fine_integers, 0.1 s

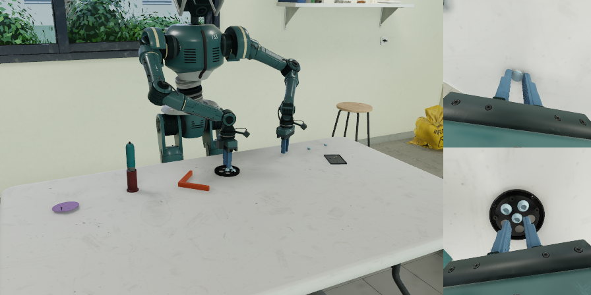R 409 -3 801, 0 0 -100, 100 -3 0, 24. L 312 361 779, 0 -1 -100, 54 -84 0, 21. Base. Camera 1935 -759 1491, -85 40 -34, 43 90 1
40852,-317,80097,-22529,-21883,-72,2435,31166,36077,77868,30069,8908,-54,2108,0,0,0

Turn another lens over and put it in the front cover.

40842,-335,81086,-22528,-21873,-47,2435,31167,36079,77866,30060,8896,-67,1704,-14,-12,0
